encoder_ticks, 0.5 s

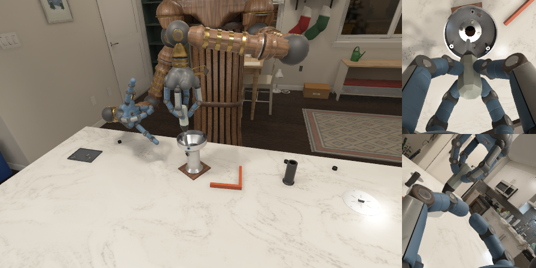R joints 89 23 -77 107 121 -71 18, 617 -211 1031, 33 91 23, 94 -34 -1, 8, tips 0 -14 163, 146 0 157, 0 14 163, -146 0 157. L joints 20 89 -79 98 89 -99 -12, 657 -38 1063, 4 -2 -100, 0 100 -2, 27, tips 0 22 177, 21 -2 176, -3 -24 178, -25 2 178. Torso joints 289. Base. Camera 1384 189 1434, -83 -18 -53, -19 98 -5
3064,2307,1168,3269,3426,1245,2250,8,0,-14,163,146,0,157,0,14,163,-146,0,157,2277,3065,1147,3161,3055,923,1906,27,0,22,177,21,-2,176,-3,-24,178,-25,2,178,289,0,0,2048

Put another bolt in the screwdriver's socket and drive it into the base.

3063,2308,1170,3267,3429,1244,2250,8,0,-14,163,146,0,157,0,14,163,-146,0,157,2276,3061,1140,3162,3048,927,1906,12,0,2,164,-8,-1,156,-1,6,159,6,-1,159,289,0,0,2048
